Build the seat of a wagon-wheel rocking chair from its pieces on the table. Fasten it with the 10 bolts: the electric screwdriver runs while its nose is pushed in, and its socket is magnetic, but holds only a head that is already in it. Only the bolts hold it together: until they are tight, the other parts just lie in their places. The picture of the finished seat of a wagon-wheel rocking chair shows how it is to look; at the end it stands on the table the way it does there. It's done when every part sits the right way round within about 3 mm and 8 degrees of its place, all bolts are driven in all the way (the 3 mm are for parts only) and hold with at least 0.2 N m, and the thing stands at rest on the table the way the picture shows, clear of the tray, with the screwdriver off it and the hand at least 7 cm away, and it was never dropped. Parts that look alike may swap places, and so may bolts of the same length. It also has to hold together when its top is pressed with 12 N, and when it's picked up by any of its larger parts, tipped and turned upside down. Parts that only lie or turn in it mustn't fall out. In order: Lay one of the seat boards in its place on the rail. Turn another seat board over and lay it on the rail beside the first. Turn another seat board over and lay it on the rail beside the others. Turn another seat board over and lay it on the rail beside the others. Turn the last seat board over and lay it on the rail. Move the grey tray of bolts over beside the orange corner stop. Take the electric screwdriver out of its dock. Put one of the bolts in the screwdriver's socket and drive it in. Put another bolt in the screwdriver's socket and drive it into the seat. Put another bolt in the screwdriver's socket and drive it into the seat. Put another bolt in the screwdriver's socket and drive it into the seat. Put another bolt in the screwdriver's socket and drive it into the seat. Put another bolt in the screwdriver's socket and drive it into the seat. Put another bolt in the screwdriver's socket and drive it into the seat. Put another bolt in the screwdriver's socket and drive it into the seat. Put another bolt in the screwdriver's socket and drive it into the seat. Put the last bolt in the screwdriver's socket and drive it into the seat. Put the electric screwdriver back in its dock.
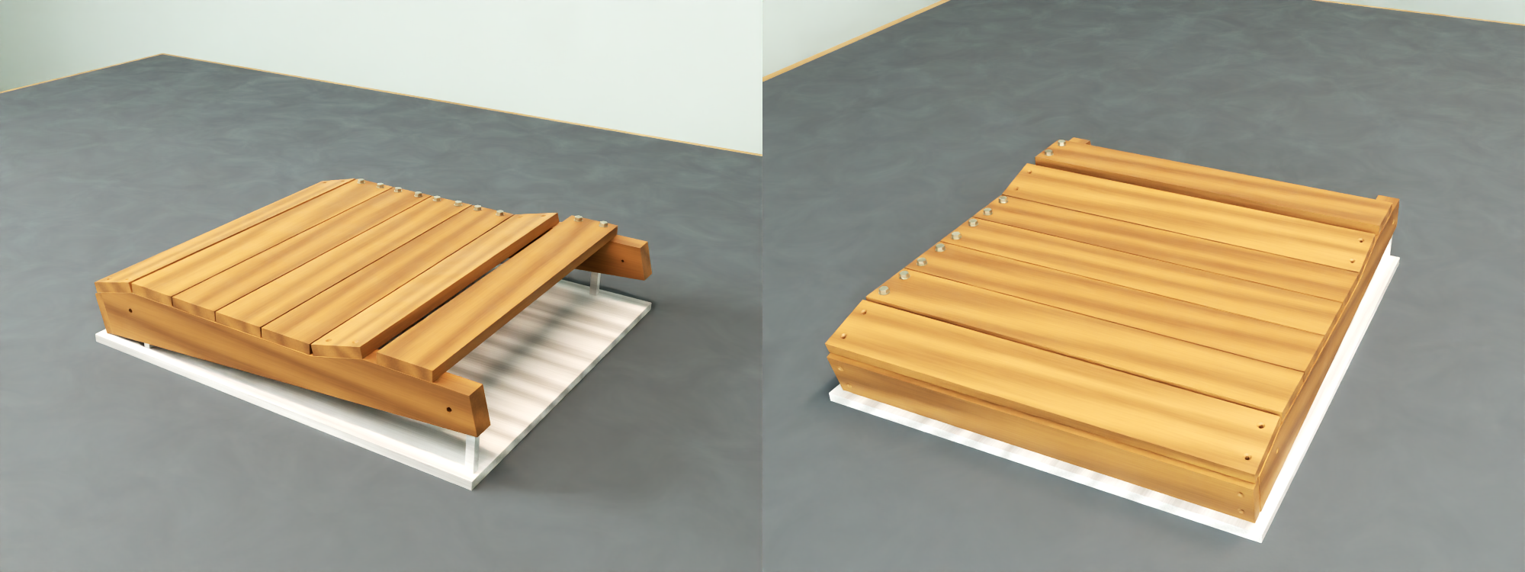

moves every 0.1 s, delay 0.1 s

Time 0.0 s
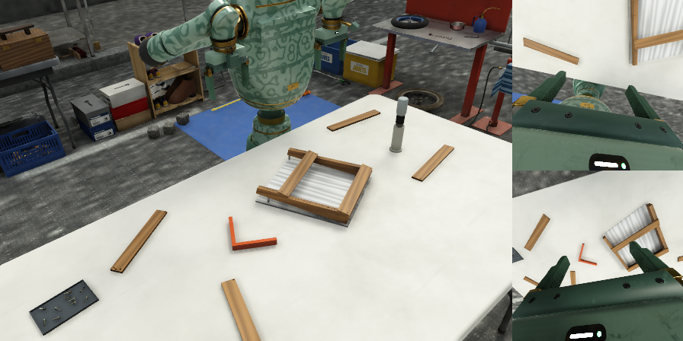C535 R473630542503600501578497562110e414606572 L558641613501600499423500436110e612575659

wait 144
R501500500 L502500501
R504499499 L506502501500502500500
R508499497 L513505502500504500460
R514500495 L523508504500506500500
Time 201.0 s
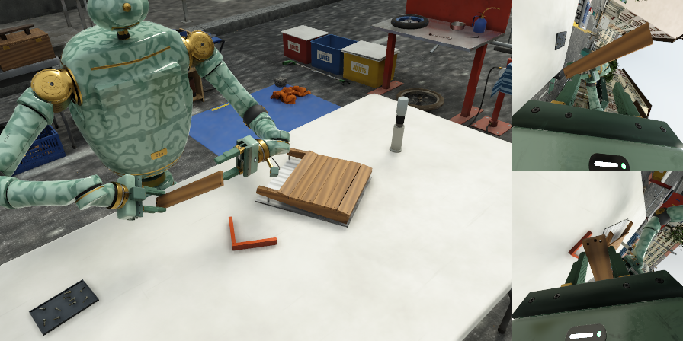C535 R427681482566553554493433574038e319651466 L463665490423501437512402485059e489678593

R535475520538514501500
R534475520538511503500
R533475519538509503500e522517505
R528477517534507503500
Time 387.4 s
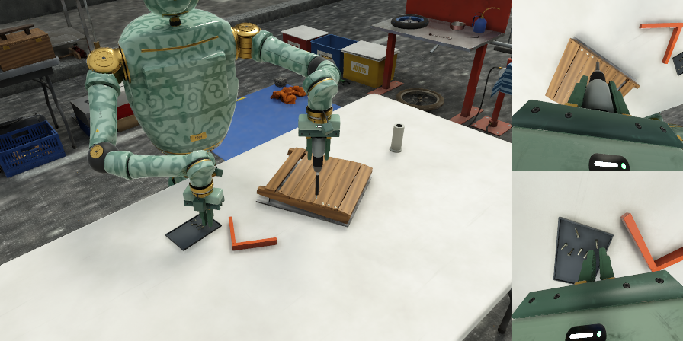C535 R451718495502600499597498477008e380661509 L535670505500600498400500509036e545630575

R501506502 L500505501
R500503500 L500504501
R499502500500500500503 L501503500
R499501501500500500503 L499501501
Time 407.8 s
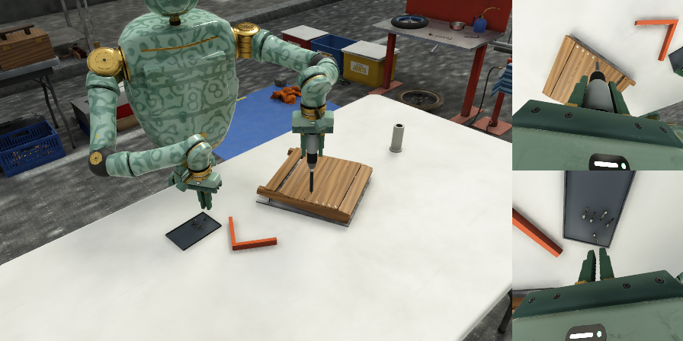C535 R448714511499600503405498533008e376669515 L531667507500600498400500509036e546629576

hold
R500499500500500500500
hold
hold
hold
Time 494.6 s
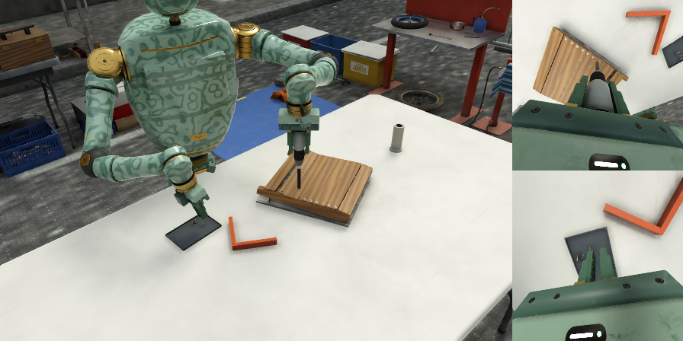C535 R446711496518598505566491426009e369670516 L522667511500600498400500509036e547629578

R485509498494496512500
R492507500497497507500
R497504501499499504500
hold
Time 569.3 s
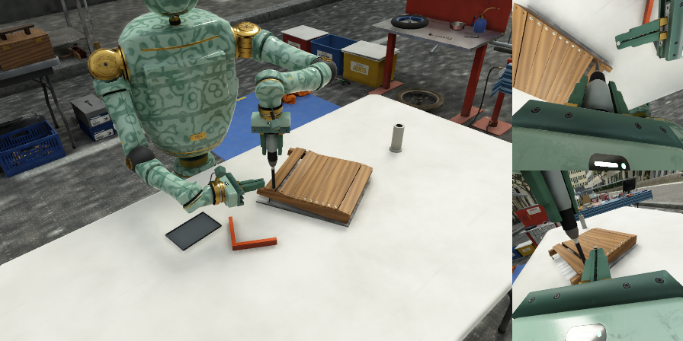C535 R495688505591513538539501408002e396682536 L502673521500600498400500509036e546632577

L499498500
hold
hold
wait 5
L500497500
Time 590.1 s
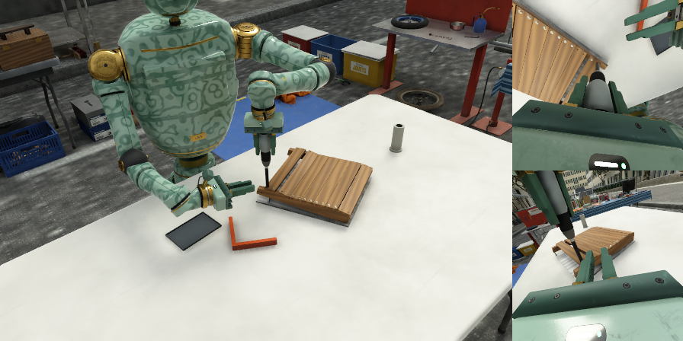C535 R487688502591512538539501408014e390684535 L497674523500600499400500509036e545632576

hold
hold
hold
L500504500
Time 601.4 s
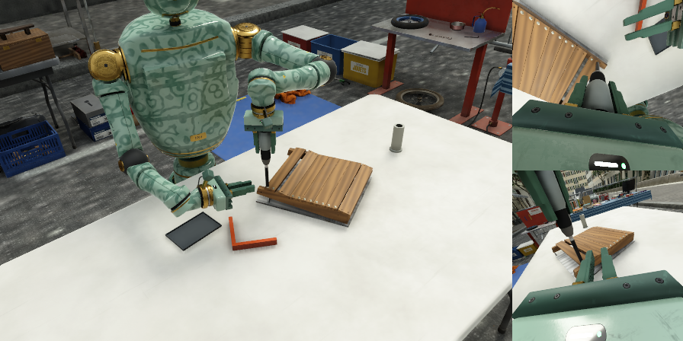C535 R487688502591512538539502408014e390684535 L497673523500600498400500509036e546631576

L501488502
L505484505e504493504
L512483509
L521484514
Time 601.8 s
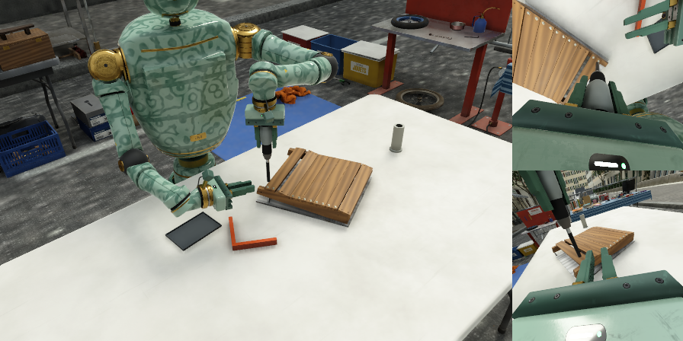C535 R487688502591512538539502408014e390684535 L499668524500600498400500509036e546628577

L530486520
L537490525
L542494527
L544496529
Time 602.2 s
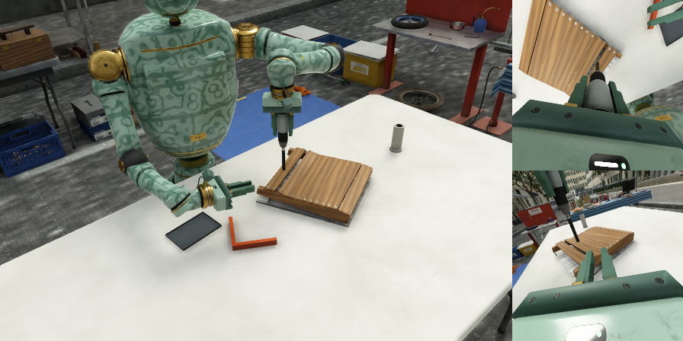C535 R487688502591512538539502408014e390684535 L514663533500600498400500509036e554624588

L544496529e512502545
Re502500503 L544496529
L545496529
L545497529
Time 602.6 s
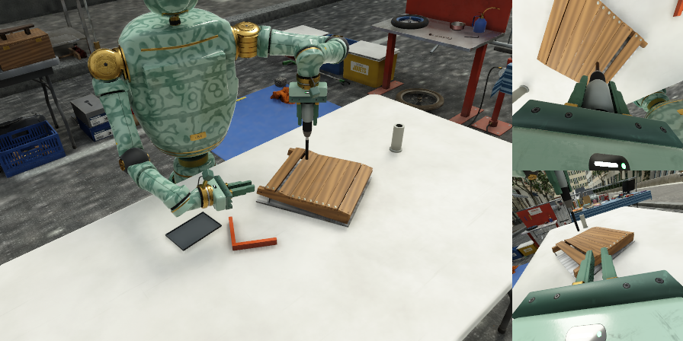C535 R487688502591512538539502408014e391683535 L534661545499600498400499509036e560625608

L545495528
L545495529
L545495529
L545496529
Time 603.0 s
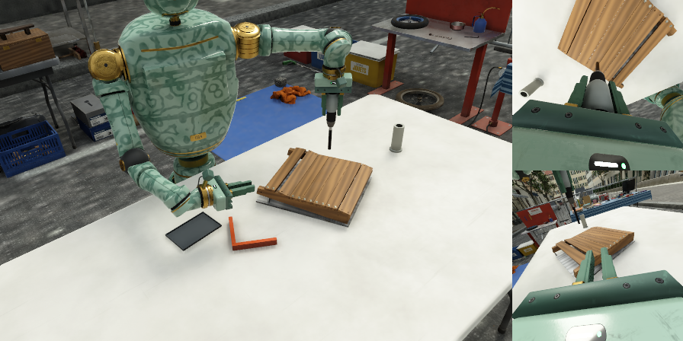C535 R487688502591512538539501408014e391684535 L554660557499600498400499509036e562623625

L545495529500500499500
L544495529
L544495529
L544495528
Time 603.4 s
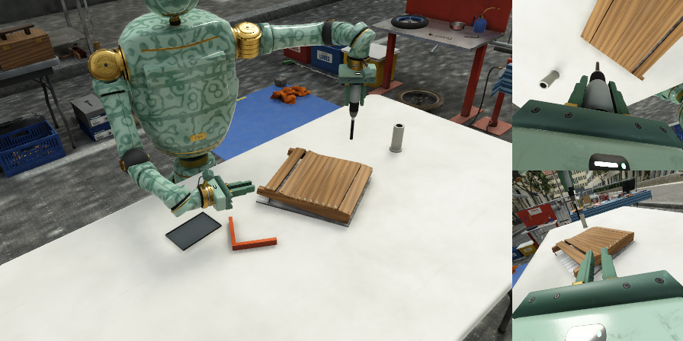C535 R487688502591512538539501408014e391684535 L574658569499600498400500509036e561620638

L544495528
L544495529
L544495529
L544495529499500499500
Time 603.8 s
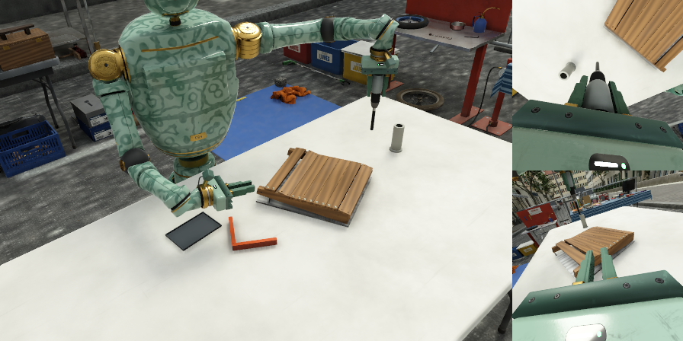C535 R487688502591512538539501408014e391684536 L594657581499600498400499509036e559618643

L543496528
L542498527
L537500523
L528502517
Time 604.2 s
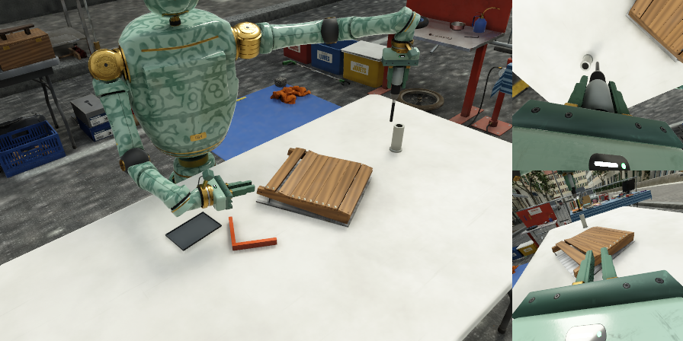C535 R487688502591513538539501408014e391684536 L613656592499600497400499510036e560618640

L519502511
L511503506
L504502503
hold
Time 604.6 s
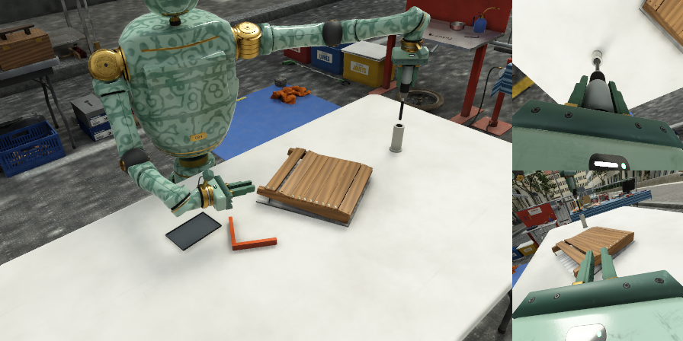C535 R487688502591513538539502408014e391684536 L621658597500600497400500509036e561620635

L499499500
hold
hold
hold
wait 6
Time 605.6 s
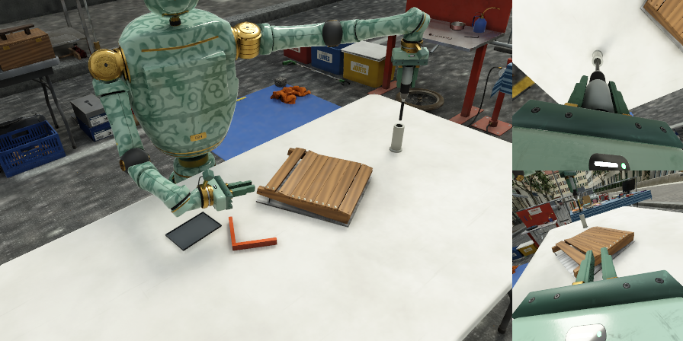C535 R487688502591512538539501408014e391684536 L621658597500600497400500509036e561620635

L500500500
L500502500
L500505501
L499508501
L499511501
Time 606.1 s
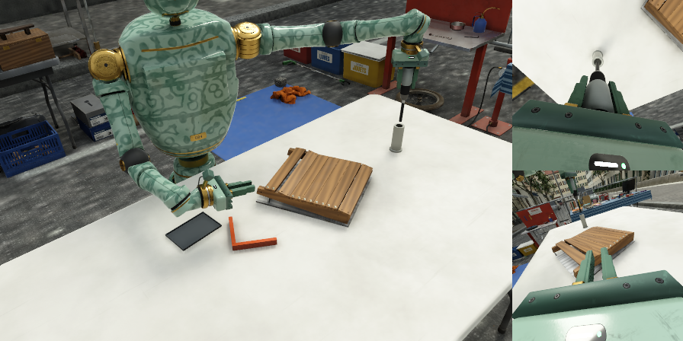C535 R487688502591512538539502408014e391684535 L621660597500600497400500510036e561620635

L499513501
L500515501
L500518501
L499521501
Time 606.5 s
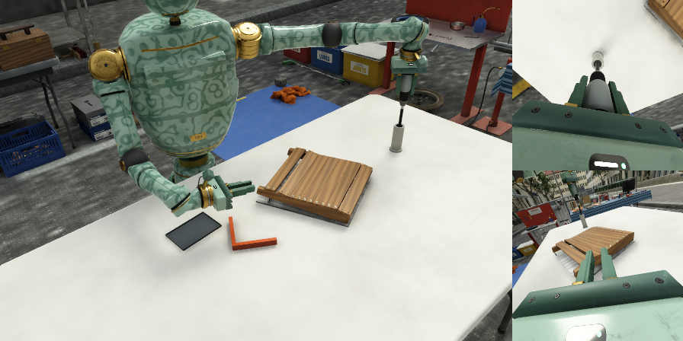C535 R487688502591513538539501408014e391684535 L621666597500600497400500509036e561621637

L499523501
L499525501
L499526501
L499523501
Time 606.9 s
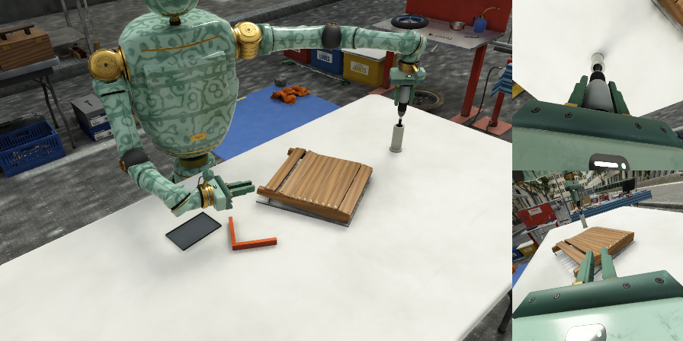C535 R487688502591513538539501408014e391684535 L621677597500600497400500509036e560624638

L500518500
L500513500
L499508500
L499504501
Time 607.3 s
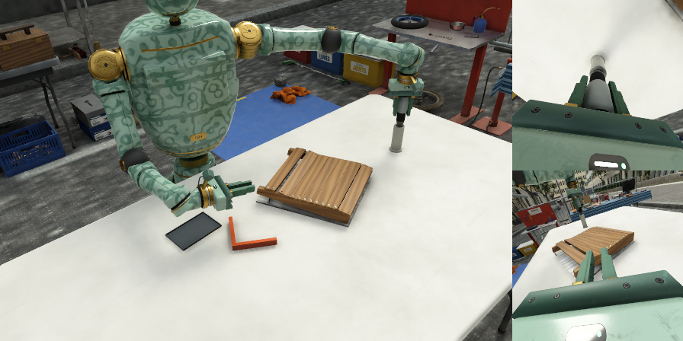C535 R487688502591513538539502408014e391684535 L622687597500600497400500509036e560626637

L499501500
hold
hold
hold
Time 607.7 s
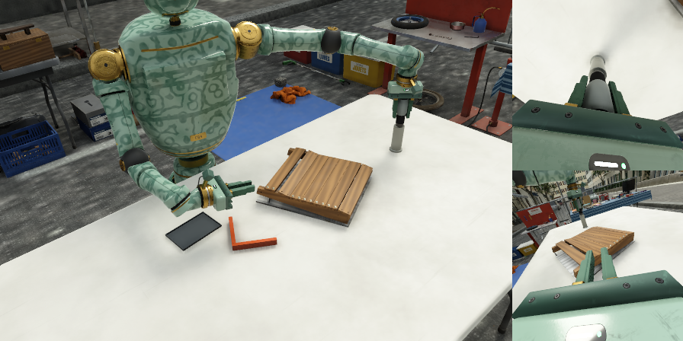C535 R487688502591513538539501408014e391684535 L621688597500600497400500509036e560626637

hold
hold
L500499500500500500534
hold
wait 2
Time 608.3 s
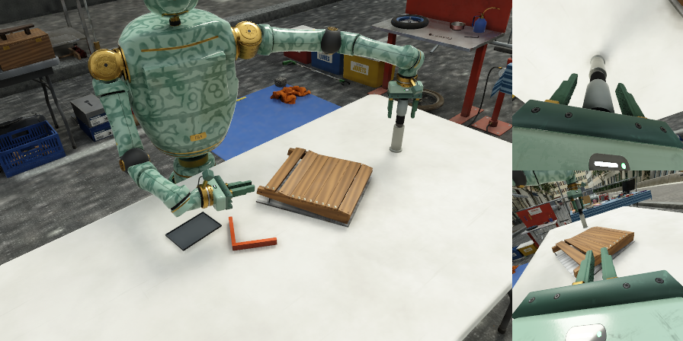C535 R487688502591512538539501408014e391684536 L621688597500600497400500509070e560627637

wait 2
L499499501
L499495501
L500488500
L500478500
L500470500
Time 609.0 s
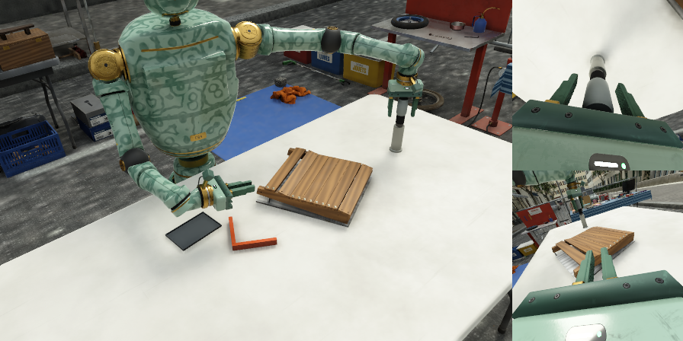C535 R487688502591512538539501408014e391684536 L621686597500600497400500509070e560626637

L500462500
L500458500
L499461501
L499469501
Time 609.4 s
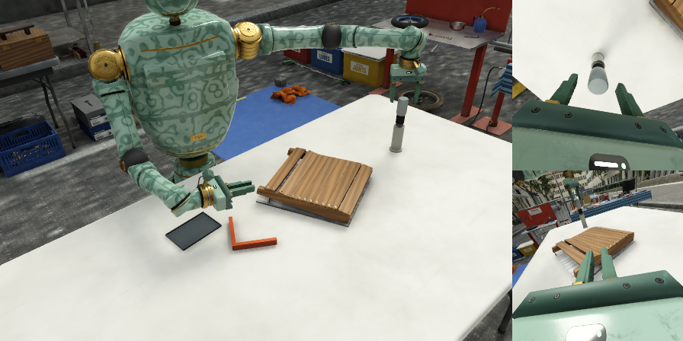C535 R487688502591512538539501408014e391684536 L622670597500600497400500509070e561622637

L499479500
L500487500
L500494500
hold
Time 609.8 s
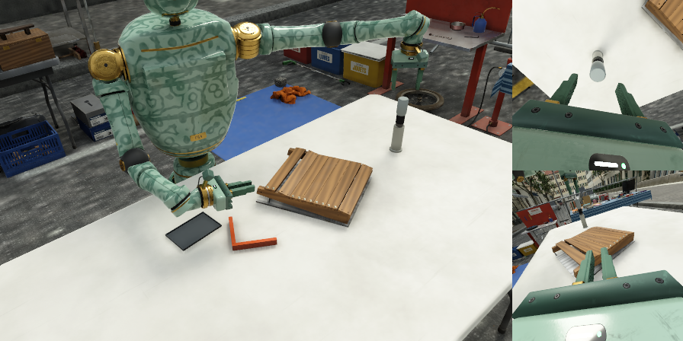C535 R487688502591512538539501408014e391684536 L622660597500600497400500509070e561620635

hold
hold
hold
hold
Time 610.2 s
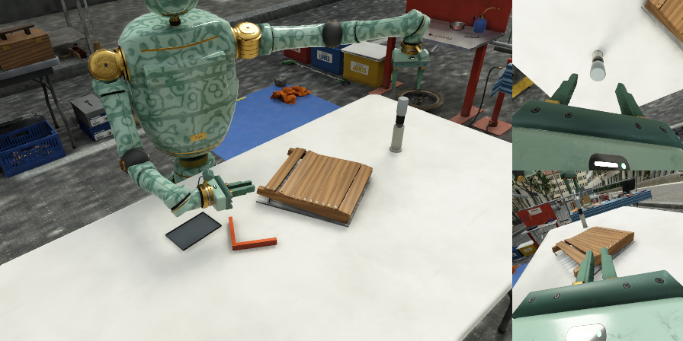C535 R487688502591512538539501408014e391684536 L622660597500600497400500509070e561620635

hold
hold
hold
hold
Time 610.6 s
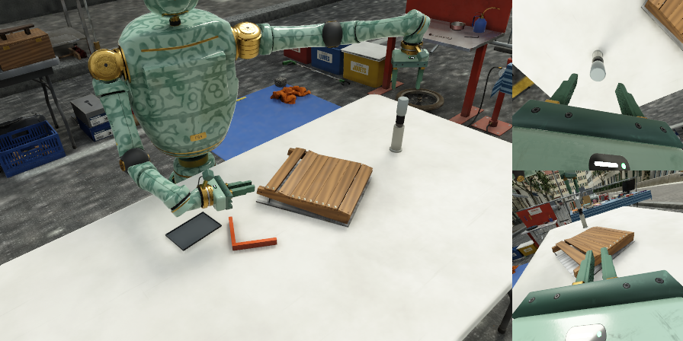C535 R487688502591512538539501408014e391684535 L621660597500600497400500509070e561621635

done
